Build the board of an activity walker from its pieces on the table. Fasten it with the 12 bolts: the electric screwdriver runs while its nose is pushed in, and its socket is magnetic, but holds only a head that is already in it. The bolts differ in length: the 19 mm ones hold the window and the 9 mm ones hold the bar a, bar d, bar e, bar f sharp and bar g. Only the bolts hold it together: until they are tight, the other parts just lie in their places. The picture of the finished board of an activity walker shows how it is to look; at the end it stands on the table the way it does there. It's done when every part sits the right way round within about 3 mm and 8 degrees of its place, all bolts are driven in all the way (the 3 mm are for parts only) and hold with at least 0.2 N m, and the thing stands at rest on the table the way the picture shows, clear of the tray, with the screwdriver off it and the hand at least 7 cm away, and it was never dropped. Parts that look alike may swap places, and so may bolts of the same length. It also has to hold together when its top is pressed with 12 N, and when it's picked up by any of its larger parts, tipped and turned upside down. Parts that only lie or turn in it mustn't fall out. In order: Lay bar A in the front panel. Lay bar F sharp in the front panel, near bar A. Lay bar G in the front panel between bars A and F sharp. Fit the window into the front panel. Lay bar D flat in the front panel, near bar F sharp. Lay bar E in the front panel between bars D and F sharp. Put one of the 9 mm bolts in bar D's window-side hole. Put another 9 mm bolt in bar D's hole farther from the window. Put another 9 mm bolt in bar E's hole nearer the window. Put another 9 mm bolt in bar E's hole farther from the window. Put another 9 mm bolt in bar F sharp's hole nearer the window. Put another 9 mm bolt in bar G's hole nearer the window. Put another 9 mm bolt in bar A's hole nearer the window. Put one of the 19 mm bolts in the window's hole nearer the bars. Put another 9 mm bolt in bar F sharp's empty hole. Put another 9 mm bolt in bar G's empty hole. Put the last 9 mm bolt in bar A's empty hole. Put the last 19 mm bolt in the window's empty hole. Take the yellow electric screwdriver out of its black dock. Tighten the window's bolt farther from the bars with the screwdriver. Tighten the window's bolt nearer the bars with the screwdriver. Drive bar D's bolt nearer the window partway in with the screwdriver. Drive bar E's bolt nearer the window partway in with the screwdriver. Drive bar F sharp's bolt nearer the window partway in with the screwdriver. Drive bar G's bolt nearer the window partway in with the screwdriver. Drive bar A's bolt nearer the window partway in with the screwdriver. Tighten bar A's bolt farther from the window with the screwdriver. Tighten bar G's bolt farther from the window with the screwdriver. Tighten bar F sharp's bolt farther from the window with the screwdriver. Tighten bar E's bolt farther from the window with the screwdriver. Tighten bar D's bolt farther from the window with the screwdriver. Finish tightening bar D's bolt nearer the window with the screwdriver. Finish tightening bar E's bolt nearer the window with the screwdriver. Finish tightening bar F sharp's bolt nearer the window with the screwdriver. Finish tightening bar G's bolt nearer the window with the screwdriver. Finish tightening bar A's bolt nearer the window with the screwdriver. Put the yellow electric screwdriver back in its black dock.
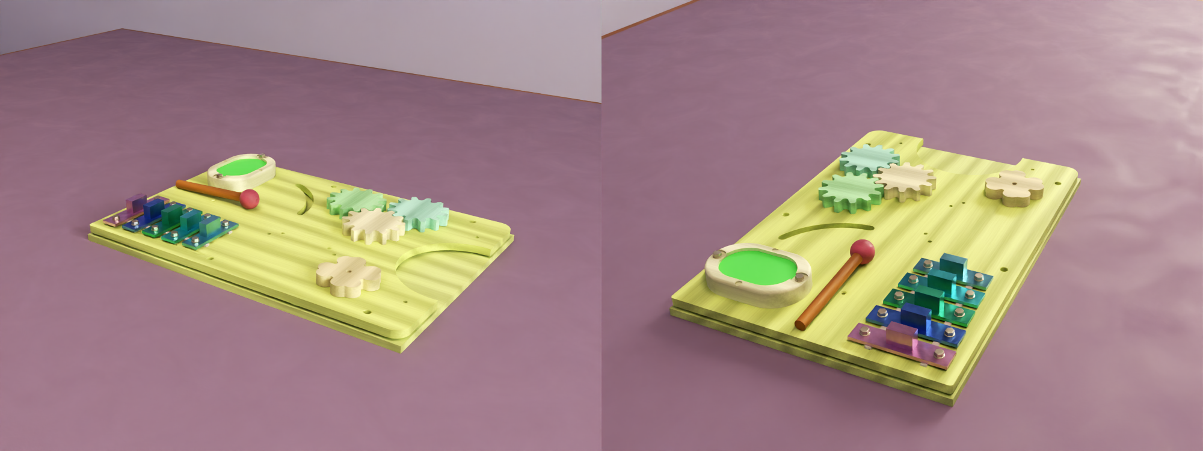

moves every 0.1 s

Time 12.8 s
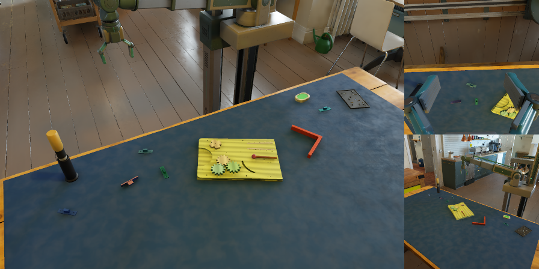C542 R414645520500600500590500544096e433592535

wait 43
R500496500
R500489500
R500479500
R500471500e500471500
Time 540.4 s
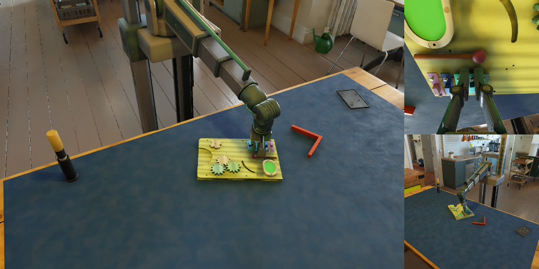C542 R549709458500598522400499503008e536647466

hold
hold
hold
hold
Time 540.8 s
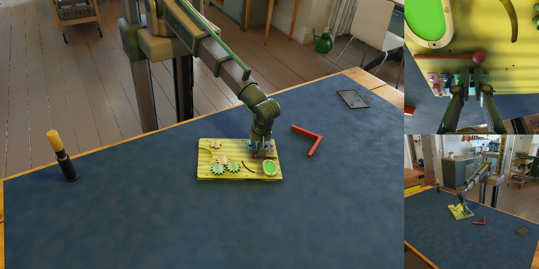C542 R549709458500598522400499503008e536647466

hold
hold
hold
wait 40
R500497500
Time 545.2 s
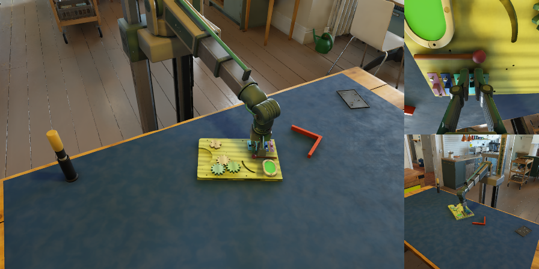C542 R549709458500598522400499503008e536647466

R500494500
R502488501499501500500
R506484503498504500500
R514482507497509500500
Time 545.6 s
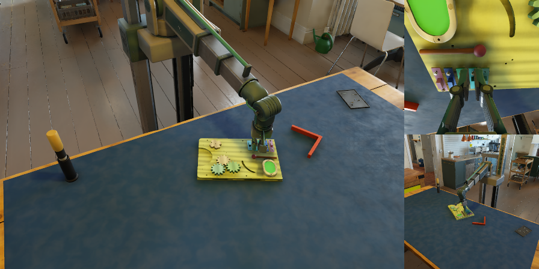C542 R550704459501598521400499505008e536644467

R524483512495515501505
R536488519492523502500
R546493525489529503503
R552498530487533504500
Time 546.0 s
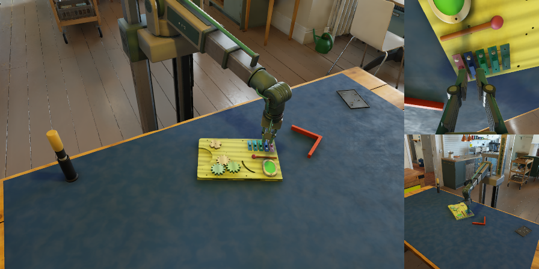C542 R563701465502599511405499532010e544639476

R556501533487535505500
R557502535488537506500
R558502536489538507500
R558503536489538509500
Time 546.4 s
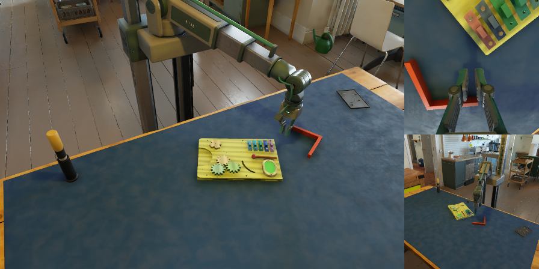C542 R582701477496600497427499569011e563639493

R558504535490537510503
R557504535492537512500
R557503535493537512504
R556501535495538513500
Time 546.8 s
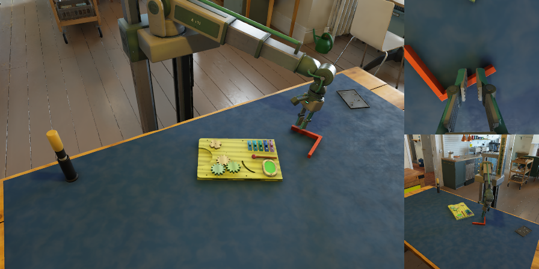C542 R602702488479597492463499593015e589642505

R556501535496538513500
R555500535498538514500
R556501537500537514500
R556501537501537514500
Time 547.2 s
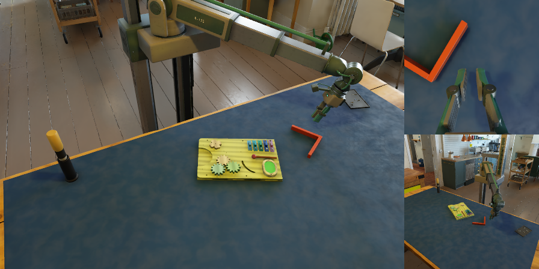C542 R621702500462592503507499600015e617645509

R557502538503537514503
R557502538504537514500
R557502539506538513504
R556501538507538513500
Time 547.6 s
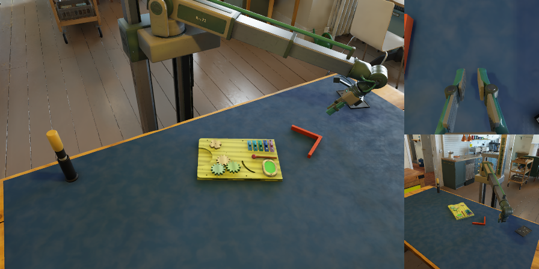C542 R640703513454585526549500587019e642649509

R556501538509538512500
R557501537510537510500
R557502536511537509500
R556503533512536508500
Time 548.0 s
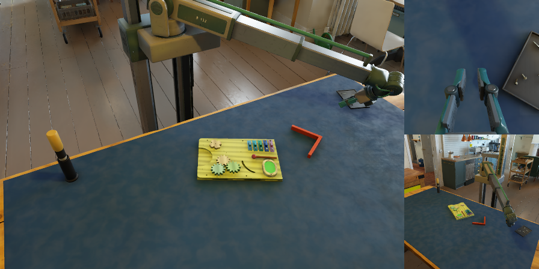C542 R659704526461575553581500559019e658655505

R552504530514533508505
R543507524515527507500
R531509518516520506503
R518512511514513504500
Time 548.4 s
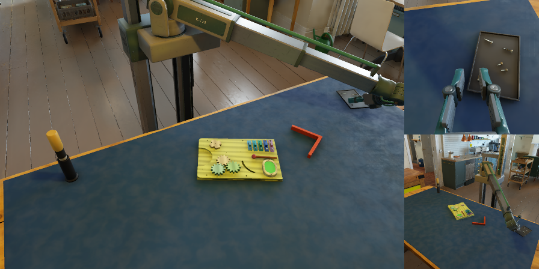C542 R673706534474561575594501533024e666664501

R509512506512507503500
R504510503508504501500
R502508501505502501500
hold
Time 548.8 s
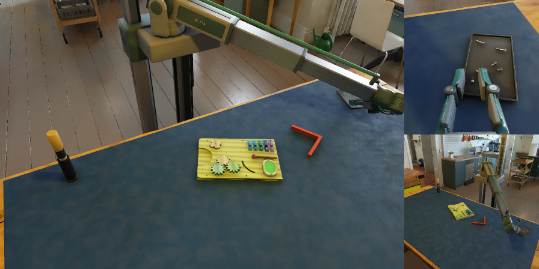C542 R675709535476554581596500528022e667672499

R500502500501500500500
hold
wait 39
R500500500500500500488
hold
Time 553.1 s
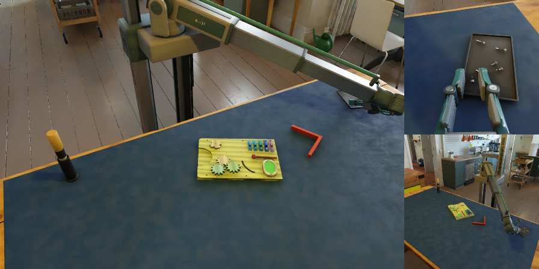C542 R675710535476553581596500528022e667673498

R501499500
hold
hold
hold
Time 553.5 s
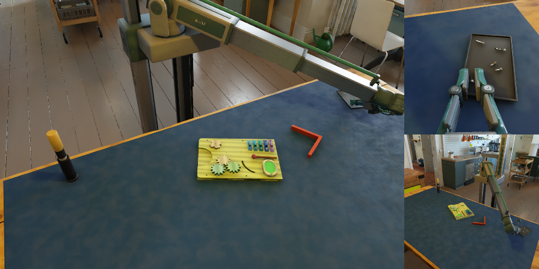C542 R675709535476553581596500528010e667673498

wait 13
R500501501
R500502501
R500503501
R499503501499500499500
R499503501
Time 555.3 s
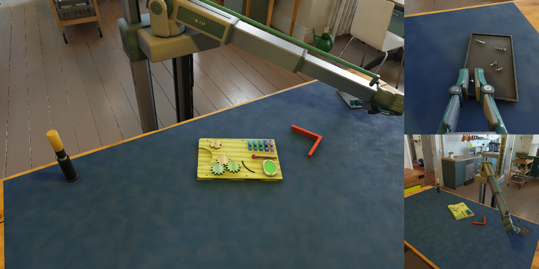C542 R675710535476553581596499528010e667673499

R499502502
R500502501
R500502501
R501502500
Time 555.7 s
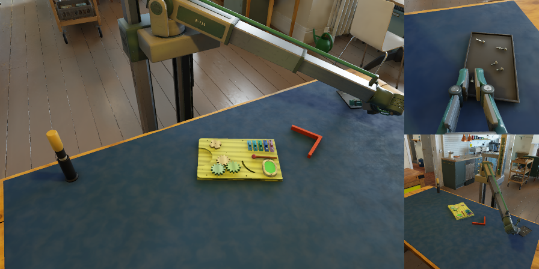C542 R675711536477554581596499528010e667673499

R502501501
R503501501
R504500501
R504500501
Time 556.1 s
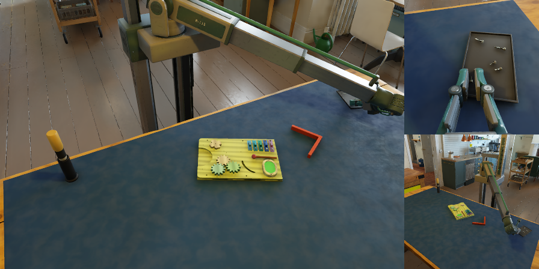C542 R676711536477554581596499528010e668674499

R504500501
R502499501
R500497500499499500504
R499495499497496499500
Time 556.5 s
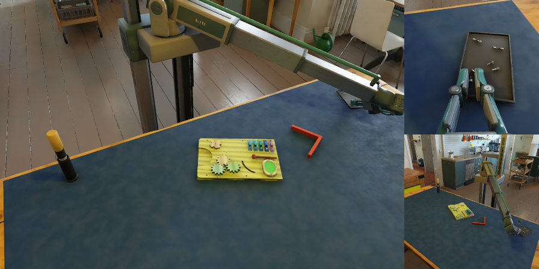C542 R677711536477554581596499528010e669673500

R498495499495493499512
R499496499495493499500
R499498499497495499500
hold
